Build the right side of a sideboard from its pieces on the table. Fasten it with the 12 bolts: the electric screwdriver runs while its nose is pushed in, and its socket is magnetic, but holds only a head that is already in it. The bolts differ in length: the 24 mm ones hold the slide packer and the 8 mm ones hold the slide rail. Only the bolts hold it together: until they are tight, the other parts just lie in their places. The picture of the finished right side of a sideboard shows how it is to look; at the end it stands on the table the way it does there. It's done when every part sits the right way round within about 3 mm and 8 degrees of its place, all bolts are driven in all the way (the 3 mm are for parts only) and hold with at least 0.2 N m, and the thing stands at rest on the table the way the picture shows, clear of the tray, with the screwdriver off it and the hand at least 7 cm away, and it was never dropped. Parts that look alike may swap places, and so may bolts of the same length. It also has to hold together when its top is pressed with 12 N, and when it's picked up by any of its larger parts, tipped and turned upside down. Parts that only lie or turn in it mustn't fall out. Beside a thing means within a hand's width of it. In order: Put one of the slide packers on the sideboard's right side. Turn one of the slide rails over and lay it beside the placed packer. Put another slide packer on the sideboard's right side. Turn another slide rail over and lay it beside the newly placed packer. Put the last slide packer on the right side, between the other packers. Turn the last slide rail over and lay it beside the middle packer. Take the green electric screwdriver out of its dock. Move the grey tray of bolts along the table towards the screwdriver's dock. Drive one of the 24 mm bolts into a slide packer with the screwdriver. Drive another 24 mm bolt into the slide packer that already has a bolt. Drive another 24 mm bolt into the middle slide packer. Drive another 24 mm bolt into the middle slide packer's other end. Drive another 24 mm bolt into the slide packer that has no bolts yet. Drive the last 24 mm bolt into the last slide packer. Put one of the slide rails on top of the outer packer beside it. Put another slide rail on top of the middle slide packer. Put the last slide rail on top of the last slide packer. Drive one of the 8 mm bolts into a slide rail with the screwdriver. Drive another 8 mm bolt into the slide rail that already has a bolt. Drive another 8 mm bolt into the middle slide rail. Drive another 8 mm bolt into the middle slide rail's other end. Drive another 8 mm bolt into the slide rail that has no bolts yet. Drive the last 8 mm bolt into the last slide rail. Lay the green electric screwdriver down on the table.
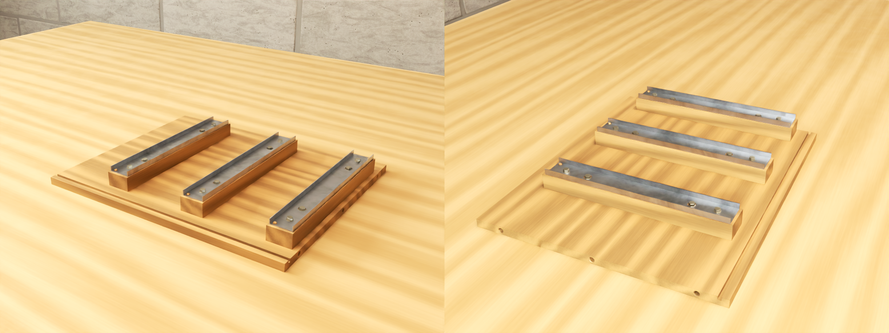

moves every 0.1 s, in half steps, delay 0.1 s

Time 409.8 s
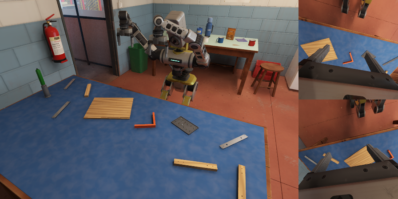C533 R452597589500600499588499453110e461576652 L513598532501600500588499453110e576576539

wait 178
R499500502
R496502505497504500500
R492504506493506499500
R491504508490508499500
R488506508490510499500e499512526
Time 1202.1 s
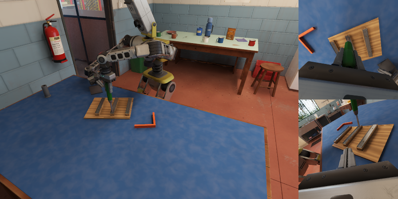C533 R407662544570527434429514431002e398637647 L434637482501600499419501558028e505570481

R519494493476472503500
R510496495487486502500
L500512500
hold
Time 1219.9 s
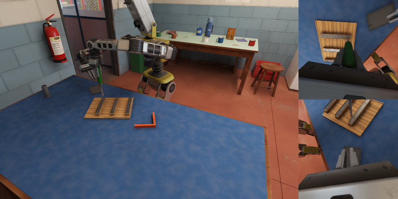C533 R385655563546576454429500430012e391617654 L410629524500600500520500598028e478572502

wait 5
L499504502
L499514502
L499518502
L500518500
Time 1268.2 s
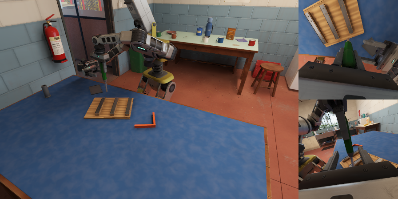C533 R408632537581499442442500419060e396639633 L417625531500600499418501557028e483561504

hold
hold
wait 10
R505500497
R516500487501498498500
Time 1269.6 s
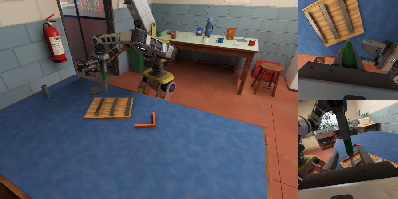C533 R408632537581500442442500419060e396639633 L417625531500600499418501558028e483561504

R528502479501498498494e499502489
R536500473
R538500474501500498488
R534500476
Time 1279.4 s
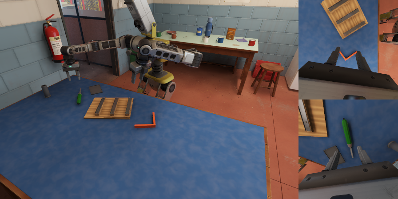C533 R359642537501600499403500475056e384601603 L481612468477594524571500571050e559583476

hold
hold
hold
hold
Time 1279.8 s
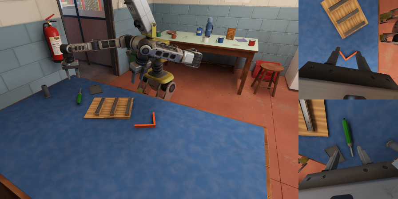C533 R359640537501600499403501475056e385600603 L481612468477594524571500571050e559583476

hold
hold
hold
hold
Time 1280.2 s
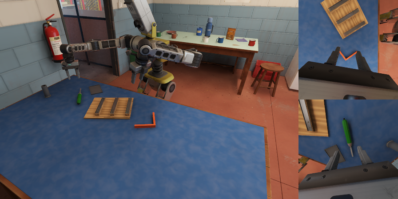C533 R359640537501600499403501475056e385600603 L481612468477594524571500571050e559583476

hold
hold
hold
hold
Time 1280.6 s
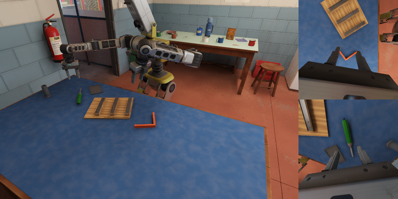C533 R359640537501600499403501475056e385600603 L481612468477594524571500571050e559583476

done
